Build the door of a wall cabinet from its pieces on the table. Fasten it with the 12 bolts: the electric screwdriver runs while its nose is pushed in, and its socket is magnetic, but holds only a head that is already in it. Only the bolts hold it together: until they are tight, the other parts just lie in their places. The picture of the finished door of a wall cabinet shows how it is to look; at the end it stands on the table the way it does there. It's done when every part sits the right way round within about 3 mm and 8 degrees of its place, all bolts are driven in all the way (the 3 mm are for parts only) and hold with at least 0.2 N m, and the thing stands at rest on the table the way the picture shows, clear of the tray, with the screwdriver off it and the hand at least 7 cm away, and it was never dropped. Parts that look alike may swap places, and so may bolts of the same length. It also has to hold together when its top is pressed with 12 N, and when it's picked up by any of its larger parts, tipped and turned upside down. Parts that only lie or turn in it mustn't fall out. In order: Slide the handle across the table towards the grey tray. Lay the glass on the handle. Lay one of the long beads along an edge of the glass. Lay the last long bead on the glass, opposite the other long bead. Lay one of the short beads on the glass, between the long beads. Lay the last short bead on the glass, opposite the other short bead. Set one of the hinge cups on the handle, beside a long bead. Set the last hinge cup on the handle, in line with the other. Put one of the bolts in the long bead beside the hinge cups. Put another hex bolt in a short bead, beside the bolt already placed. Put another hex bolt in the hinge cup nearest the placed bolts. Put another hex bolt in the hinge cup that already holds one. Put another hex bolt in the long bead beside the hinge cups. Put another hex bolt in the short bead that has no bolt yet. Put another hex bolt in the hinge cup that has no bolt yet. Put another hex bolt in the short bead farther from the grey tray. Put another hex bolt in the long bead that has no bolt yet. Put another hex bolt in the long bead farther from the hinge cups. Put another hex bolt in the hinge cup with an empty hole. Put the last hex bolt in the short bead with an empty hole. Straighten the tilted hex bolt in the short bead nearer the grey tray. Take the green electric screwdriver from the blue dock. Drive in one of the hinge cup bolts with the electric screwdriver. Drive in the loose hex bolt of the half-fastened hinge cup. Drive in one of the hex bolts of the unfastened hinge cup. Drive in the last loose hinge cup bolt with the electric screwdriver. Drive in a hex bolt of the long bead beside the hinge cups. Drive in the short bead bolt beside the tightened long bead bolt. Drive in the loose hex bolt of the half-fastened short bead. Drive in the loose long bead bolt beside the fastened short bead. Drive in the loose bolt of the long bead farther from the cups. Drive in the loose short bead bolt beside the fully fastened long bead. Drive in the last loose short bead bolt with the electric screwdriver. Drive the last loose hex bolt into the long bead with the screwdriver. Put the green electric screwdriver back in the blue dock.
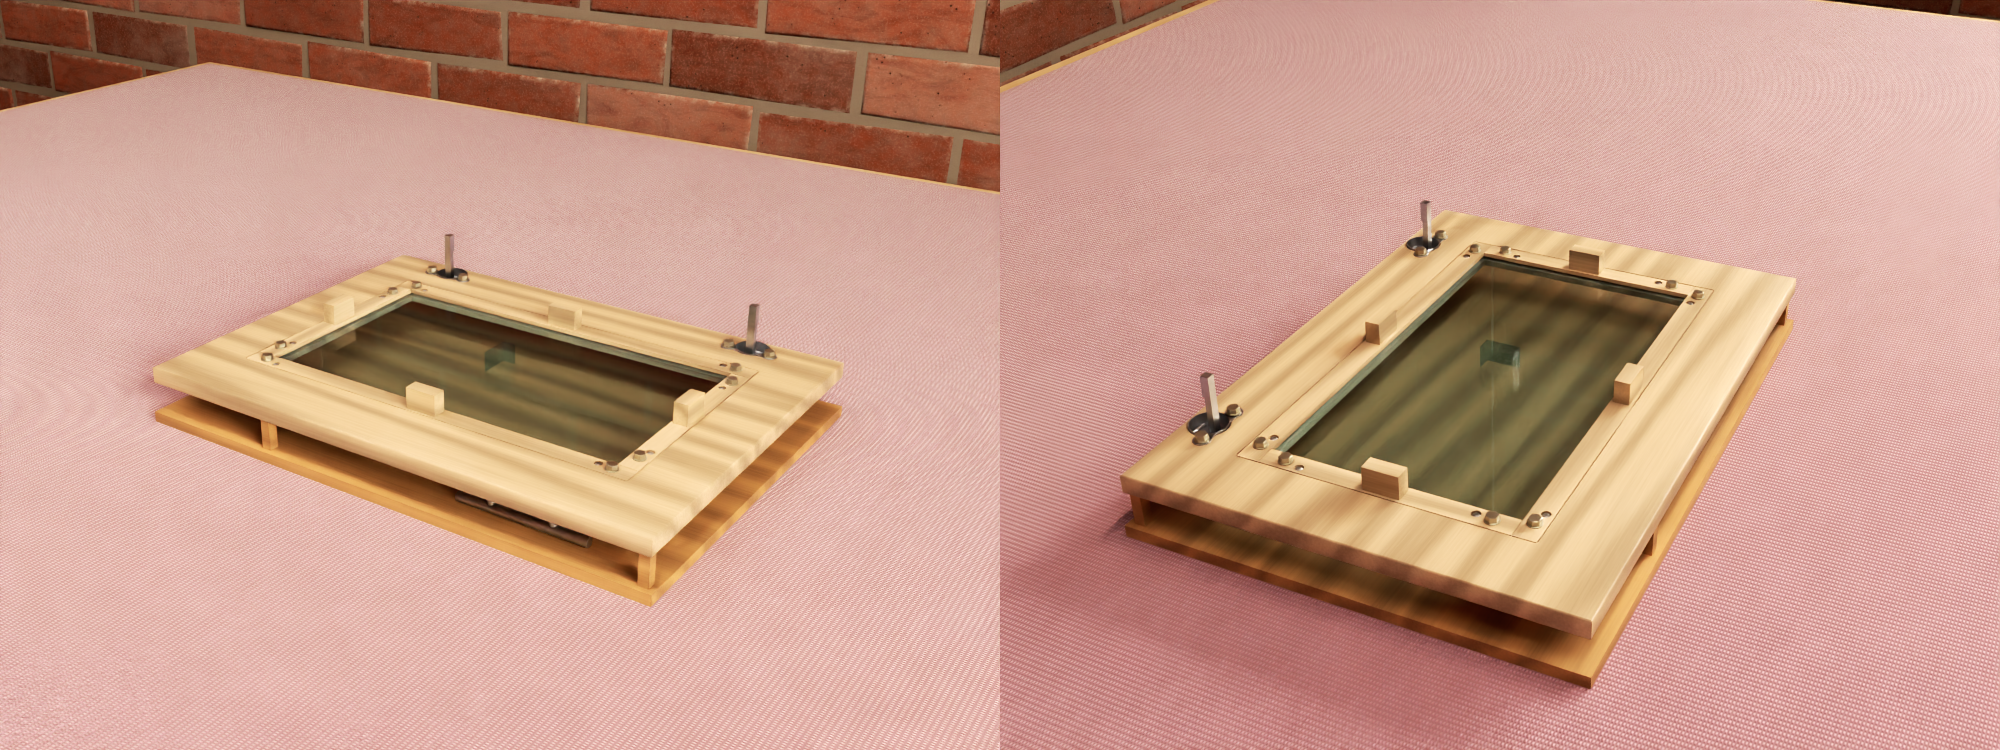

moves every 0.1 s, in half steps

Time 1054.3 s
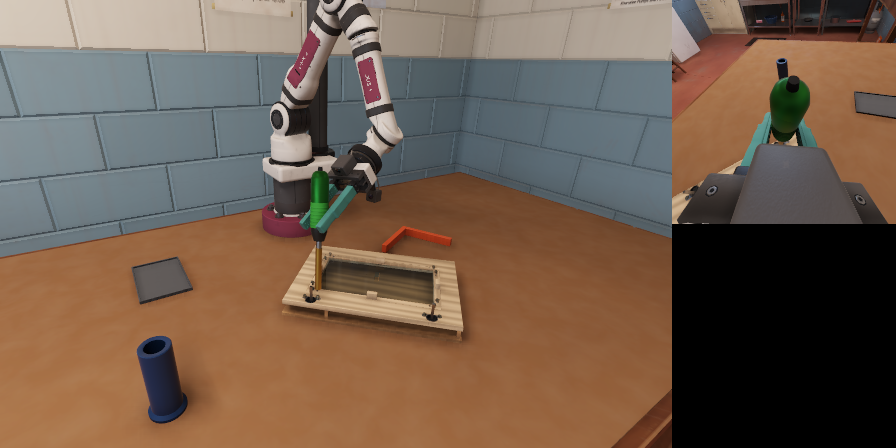C524 R489566391446549432429516568031

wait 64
R500502500
R500504498
R499506496
R499508496
R501506496
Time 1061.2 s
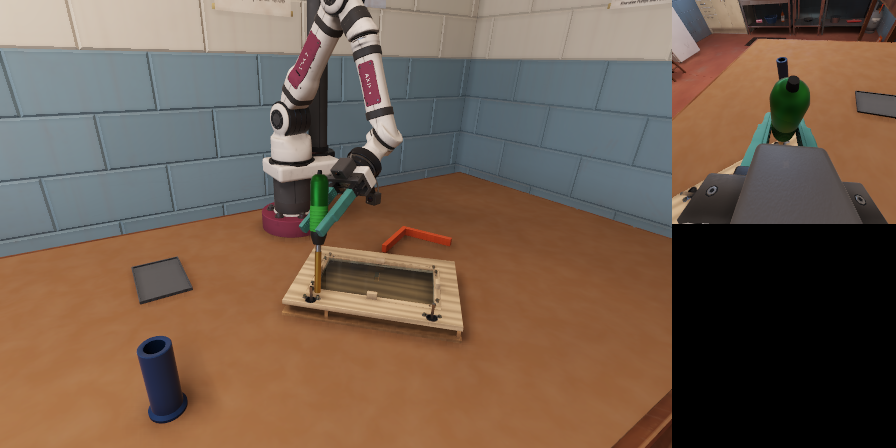C524 R488567390446549432429516568031

R502504498
R500504498
hold
R500502500
hold
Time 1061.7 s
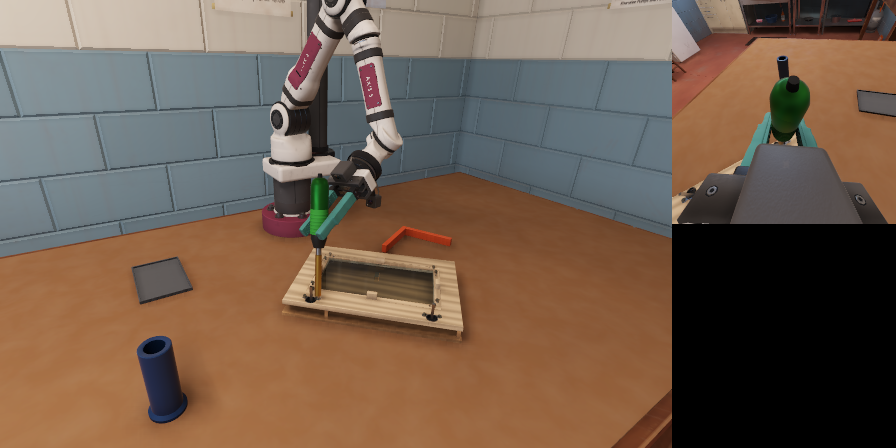C524 R489568389446550432429516568031

R500502500
R500504500
hold
R500504500
hold
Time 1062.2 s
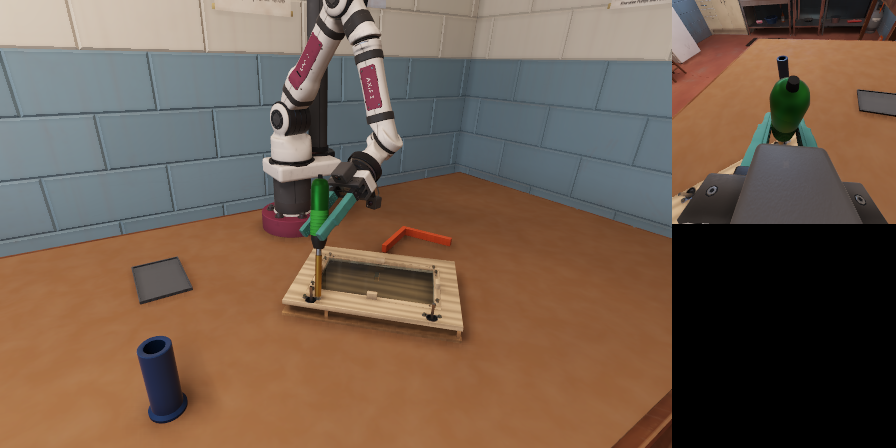C524 R489569389446549432429517568031

hold
R500504498
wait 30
R500502500
R500498500
R502494500
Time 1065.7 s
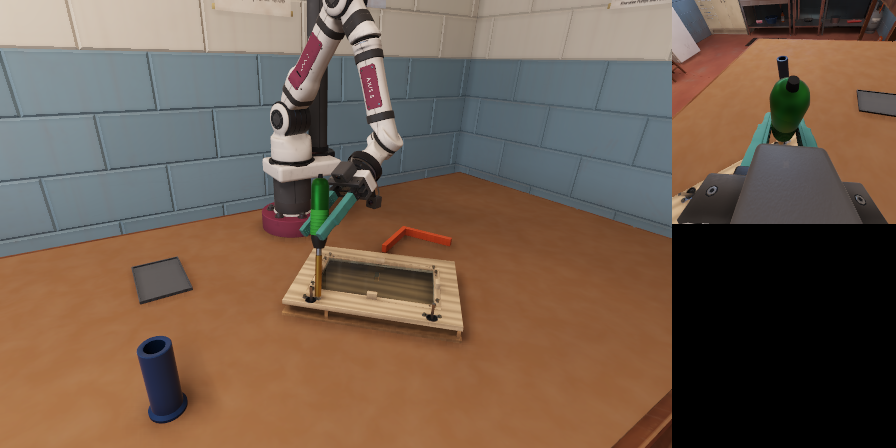C524 R489568389446549432429516568031

R500494502
hold
R500498502
hold
R500500500
R500502500
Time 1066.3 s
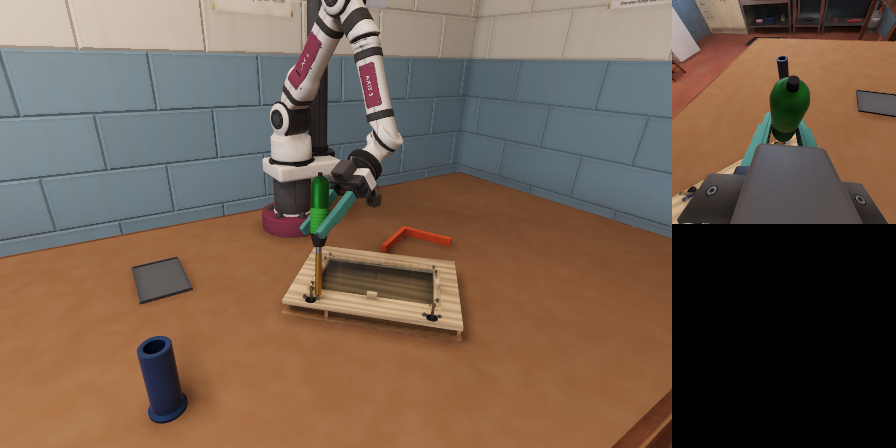C524 R489568390446549432429516568031

R500502500
R500502500
R500502500
R500504500
hold
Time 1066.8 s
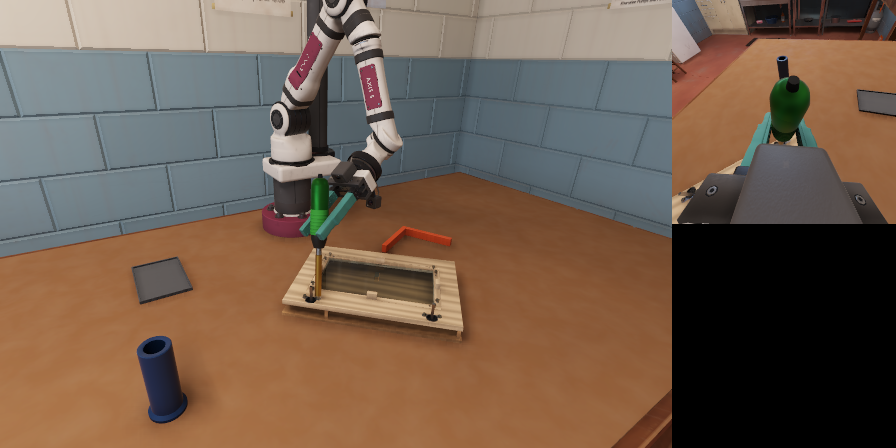C524 R489569390446549432429517568031

R500506498
hold
hold
hold
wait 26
R500500500504500499500
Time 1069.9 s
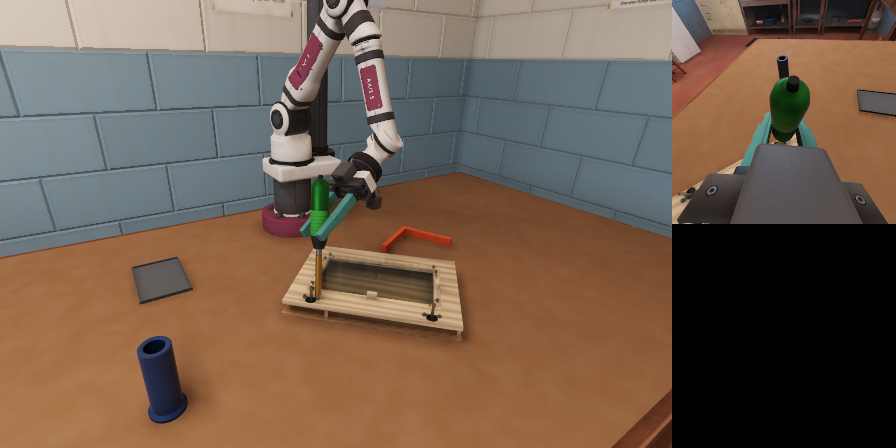C524 R489569390446549432429517568031

R502494500
R502494500
R500494502
hold
R498498502
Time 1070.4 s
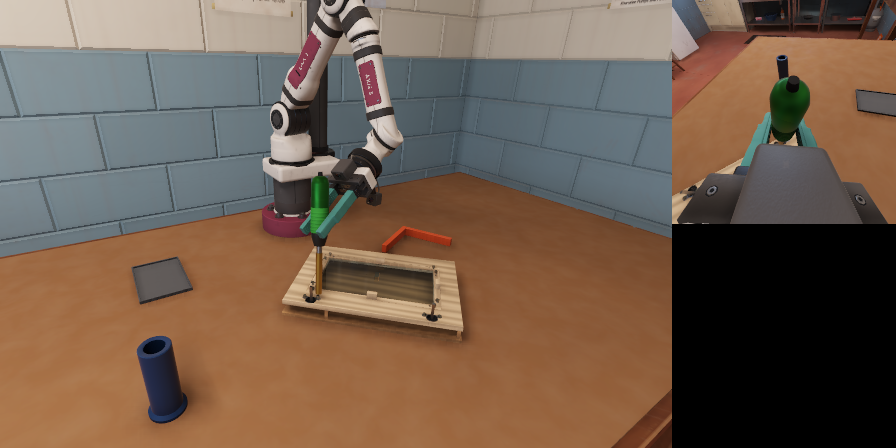C524 R489568390446550433429516569031

hold
R500500500
R500502498
R500504498
R500504500
R500502500
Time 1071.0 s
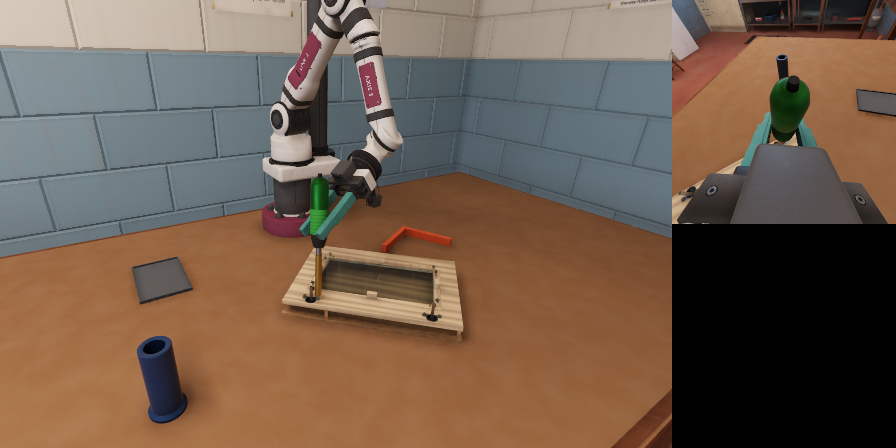C524 R489568390446550433429516569031

R500504500
R500506498
hold
R500504500
R500504500
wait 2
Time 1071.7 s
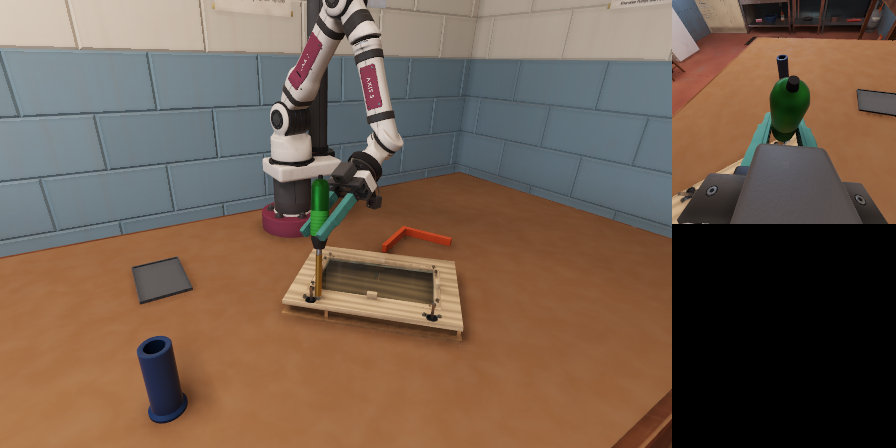C524 R489569389446550432429516569031

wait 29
R500500498
R502496498
R502496498
R502496500
R500492500
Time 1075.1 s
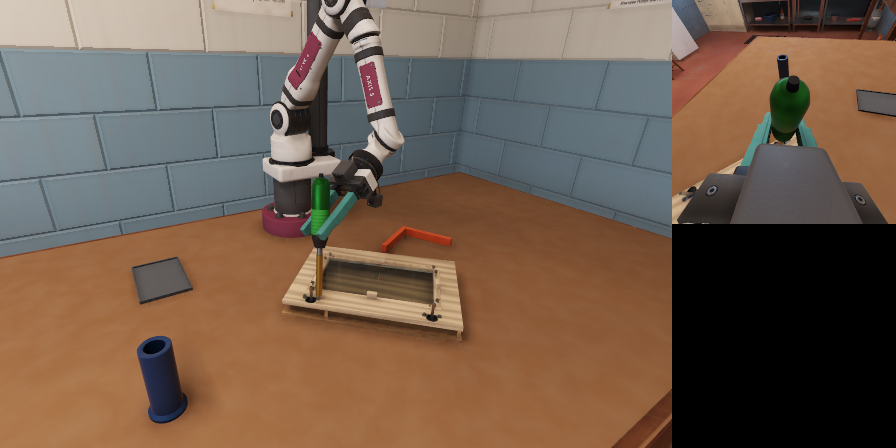C524 R489568389446550433429515569031

R500490502
R500488500
R500488498502500500500
R501490486513500499500
R502492474525500499500
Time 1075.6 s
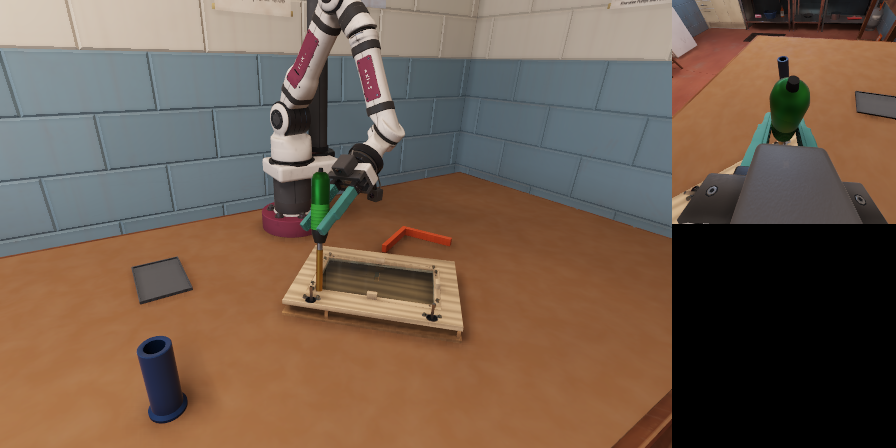C524 R489566388446553435429513569031

R501494467531500501500
R503496470531498499500
R502496480519498498500
hold
hold
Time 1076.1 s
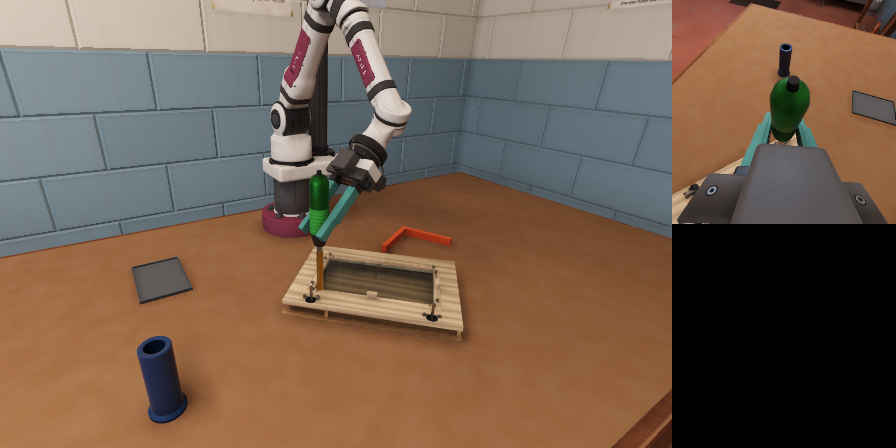C524 R489565382447566447429499570031

hold
R500500500
hold
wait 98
R498502502
R496508501
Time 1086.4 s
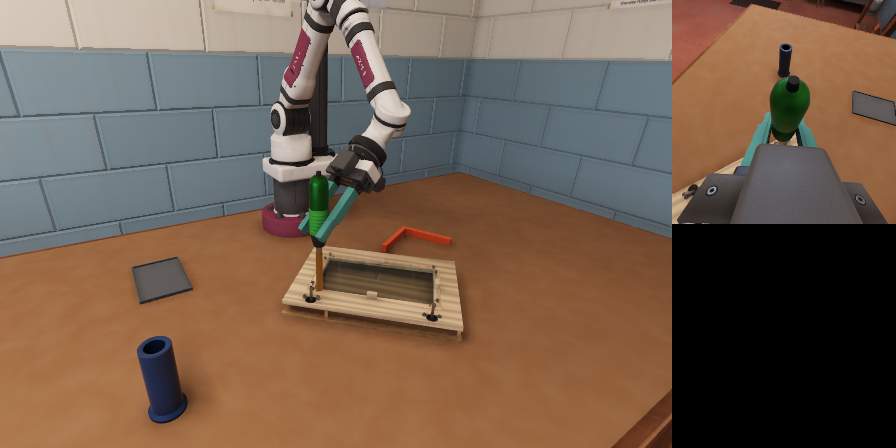C524 R489565382447566446429500570031

R496510501
R496510501
R498508500
R498506500
R500504502
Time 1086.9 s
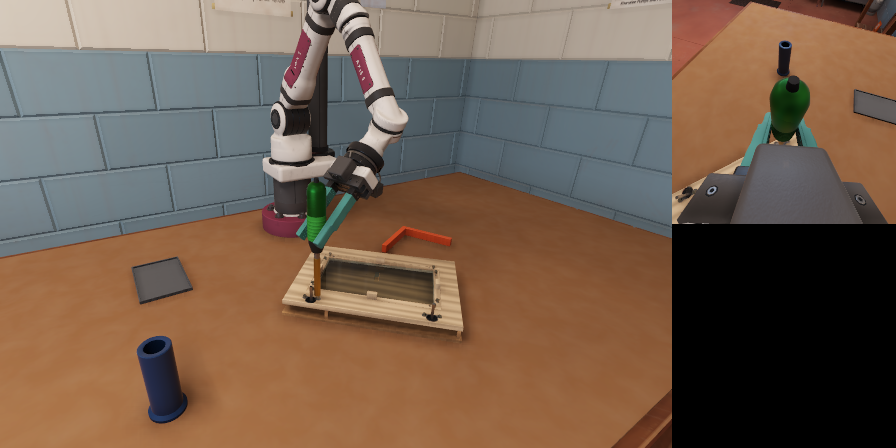C524 R488568382447566446429500570031

R500504502
hold
R500502500
R500504500
R500506500
R500506502
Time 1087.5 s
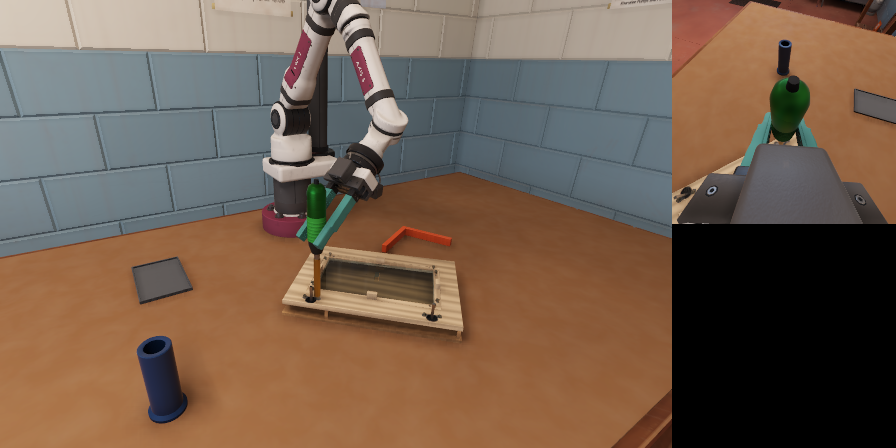C524 R488569382447566446429500570031

R500506502
R500506500
R498506500
hold
R496506499
